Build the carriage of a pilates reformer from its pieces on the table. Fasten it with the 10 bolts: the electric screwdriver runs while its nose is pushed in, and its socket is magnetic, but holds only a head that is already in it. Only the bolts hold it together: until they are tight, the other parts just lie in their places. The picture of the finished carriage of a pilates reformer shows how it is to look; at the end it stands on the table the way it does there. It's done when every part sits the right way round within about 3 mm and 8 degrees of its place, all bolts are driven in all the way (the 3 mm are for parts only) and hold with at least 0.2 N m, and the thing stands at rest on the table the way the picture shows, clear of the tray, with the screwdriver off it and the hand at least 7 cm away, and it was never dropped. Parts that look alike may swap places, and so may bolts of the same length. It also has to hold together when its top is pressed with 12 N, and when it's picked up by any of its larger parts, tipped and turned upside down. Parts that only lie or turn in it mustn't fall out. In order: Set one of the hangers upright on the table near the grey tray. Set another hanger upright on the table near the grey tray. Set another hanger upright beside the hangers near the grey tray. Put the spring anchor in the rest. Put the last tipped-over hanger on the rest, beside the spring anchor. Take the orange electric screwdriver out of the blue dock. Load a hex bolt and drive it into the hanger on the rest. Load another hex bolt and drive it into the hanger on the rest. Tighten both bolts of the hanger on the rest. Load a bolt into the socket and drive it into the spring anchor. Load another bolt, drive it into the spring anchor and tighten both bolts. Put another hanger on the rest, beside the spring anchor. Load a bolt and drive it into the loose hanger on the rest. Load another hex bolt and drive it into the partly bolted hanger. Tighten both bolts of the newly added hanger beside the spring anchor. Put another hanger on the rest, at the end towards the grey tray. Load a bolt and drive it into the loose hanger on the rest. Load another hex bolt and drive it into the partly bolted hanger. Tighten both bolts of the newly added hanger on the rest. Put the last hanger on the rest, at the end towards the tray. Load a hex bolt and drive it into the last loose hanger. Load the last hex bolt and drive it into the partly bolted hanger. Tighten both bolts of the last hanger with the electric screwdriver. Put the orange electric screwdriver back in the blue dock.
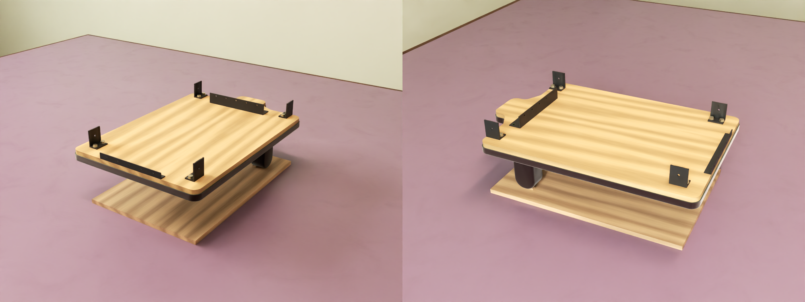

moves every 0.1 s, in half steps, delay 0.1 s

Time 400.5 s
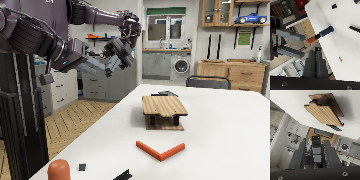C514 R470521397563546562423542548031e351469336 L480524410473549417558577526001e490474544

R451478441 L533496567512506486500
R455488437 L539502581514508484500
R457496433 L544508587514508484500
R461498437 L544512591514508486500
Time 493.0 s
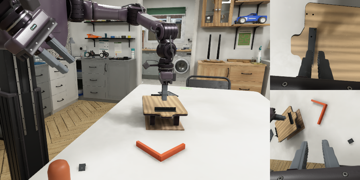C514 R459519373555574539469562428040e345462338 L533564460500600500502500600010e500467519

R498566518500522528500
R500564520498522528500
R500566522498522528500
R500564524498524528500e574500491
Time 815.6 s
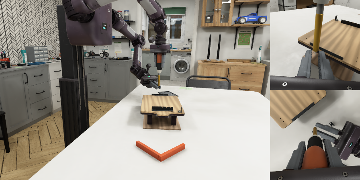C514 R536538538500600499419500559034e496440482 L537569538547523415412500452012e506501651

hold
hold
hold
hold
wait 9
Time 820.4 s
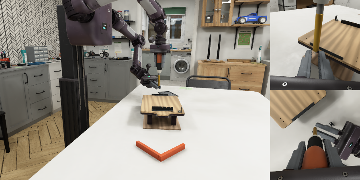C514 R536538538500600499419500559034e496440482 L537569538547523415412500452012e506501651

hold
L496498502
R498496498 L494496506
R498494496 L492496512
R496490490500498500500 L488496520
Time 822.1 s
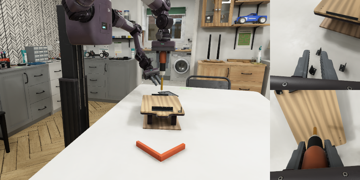C514 R535533487500600499404500527034e476433452 L541570566538559429408520467020e500477669

R496508402500480498500 L525512536532512501500
R494512406500482500500e473526466 L525510536532512501500
R495514418500484500500 L527508538532512503500
R493516436500486500500 L525508540530514503500
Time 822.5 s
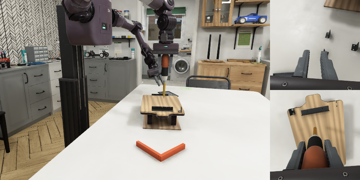C514 R534536467500600500401500513034e469438444 L547573574531575442405525481020e501473669

R497512456498490500500e496518488 L525508540530514503500e526484482
R498506474 L525510540530514505500
R498502490500498500500 L527512540530516505500
L525512538530516505500
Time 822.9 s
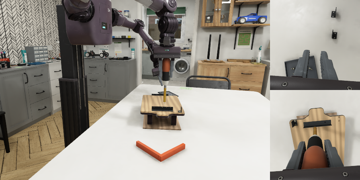C514 R534539460500600499400500509034e468440442 L553575582524586456403525495020e504471667

L523512538528516508500
L521514540528516508500
L521516538528516510500
L521518536528518510500
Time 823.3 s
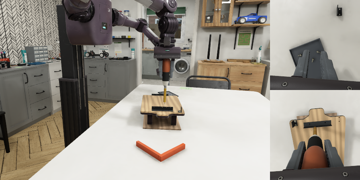C514 R534539460500600499400500508034e468440442 L558579590514595473402518512020e511469661

L519520534528518510500
L515522532526516510500
L512520526522514510500
L508518520518512508500
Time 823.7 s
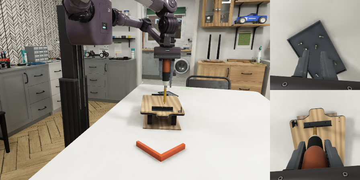C514 R534539460500600499400500508034e467440442 L563584598503600493404505529020e520470648

L502514512514510506500
L498510510508506504500
hold
hold
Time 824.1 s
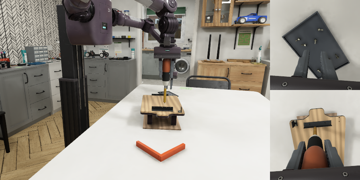C514 R534539460500600499400500508034e467440441 L563587600500600500406500534020e523471644

hold
hold
hold
hold
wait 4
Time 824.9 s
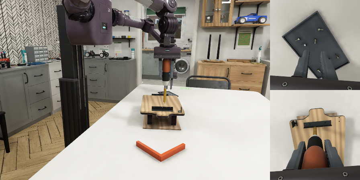C514 R534539460500600499400500508034e467440442 L563586600500600499406500534020e523471644

hold
hold
hold
hold
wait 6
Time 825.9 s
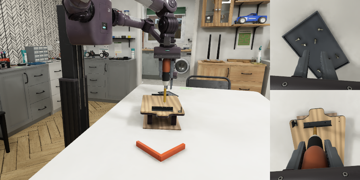C514 R534539460500600499400500508034e467440442 L563586600500600499406500534020e523471644

hold
hold
hold
hold
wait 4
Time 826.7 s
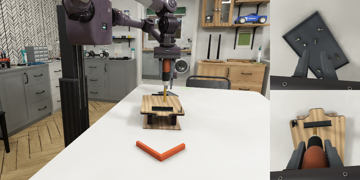C514 R534539460500600499400500508034e467440442 L563586600500600499406500534020e523471644

hold
hold
hold
hold
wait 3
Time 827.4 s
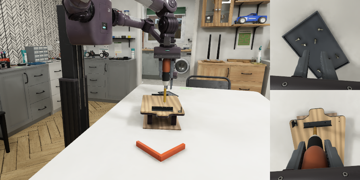C514 R534539460500600499400500508034e467440442 L563586600500600499406500534020e523471644

hold
hold
hold
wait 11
R500498498
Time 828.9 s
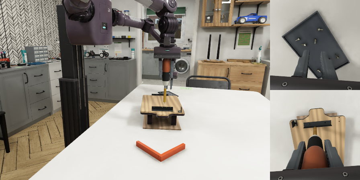C514 R534539460500600499400500508034e467440442 L563586600500600499406500534020e523471644

R506502496
R512508494
R518510492
R516512492
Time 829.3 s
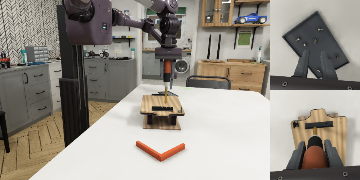C514 R537540459500600499400500508034e470442443 L563586600500600499406500534020e523471644

R508514496
R502514498e510524502
R498512500 Le508498488
R498508500
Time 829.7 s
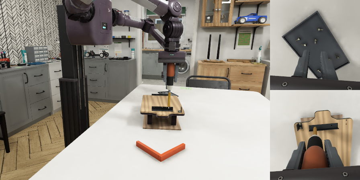C514 R539544458500600499400500508034e471444443 L563587600500600499406500534020e523471644

R500502500
R498500500
hold
hold
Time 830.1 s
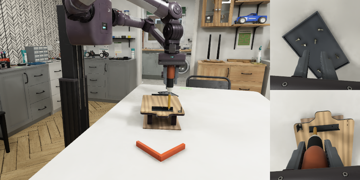C514 R539545458500600499400500508034e472445443 L563586600500600499406500534020e523470643

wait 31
R496496502
hold
R496496502
hold
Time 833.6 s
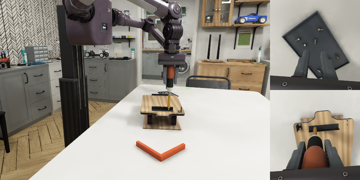C514 R539545458500600499400500508034e472445443 L563586600500600499406500534020e523470643

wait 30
R498498502
R498500502
R498504500
R496504500
R496502500
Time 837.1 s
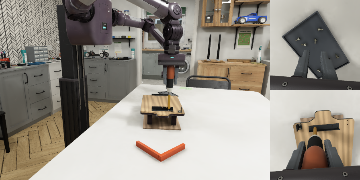C514 R539546458500600499400500508034e472446443 L563586600500600499406500534020e523470643

hold
hold
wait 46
R496500500
R496502500
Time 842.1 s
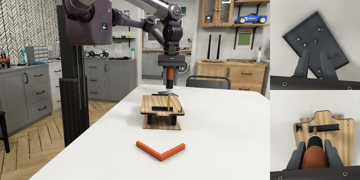C514 R539547458500600499400500508034e472446443 L563586600500600499406500534020e523470643

R498502500
R498500500
hold
hold
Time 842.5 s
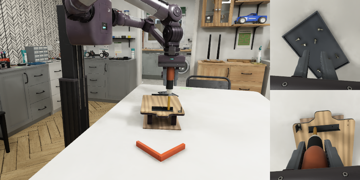C514 R539547458500600499400500508034e472447443 L563586600500600499406500534020e523470643

hold
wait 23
R498500500
R498502500
R496508502
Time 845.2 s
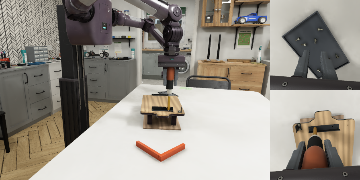C514 R539547458500600499400500508034e472447443 L563586600500600499406500534020e523470643

R496510502
R498510500
R498510500
R496510500
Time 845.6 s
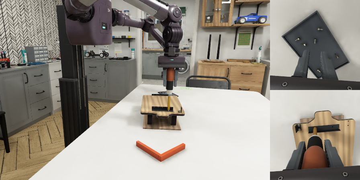C514 R539548458500600499400500508034e473447444 L563586600500600499406500534020e523470643

R496510500502486500500
R496510500502456500500e502516498
R496510500502434500500
R496510500502426500500
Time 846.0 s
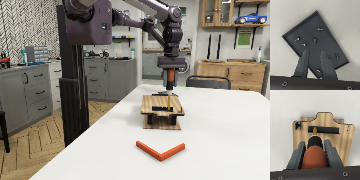C514 R539548458500600499402500480034e473448443 L563586600500600499406500534020e523470643

R496512500500424500500e504512502
R496512502500424500500
R496512500502426500500e504512500
R496514500502426500500 L500498498
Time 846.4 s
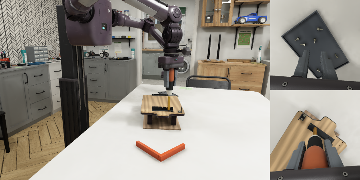C514 R539549458500600499428499430034e472448443 L563586600500600499406500533020e523470643

R496514500502426500500
R496514500502424500500e504514500
R496514500502424500500
R496516500502426500500e504512502
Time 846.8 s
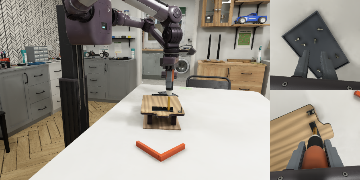C514 R539549458500600500477500403034e473448443 L563587600500600499406500534020e523470643

R496516500500424500500e504516500
R496516500500424500500
R496516500502426500500e504508502
R496516500502424500500
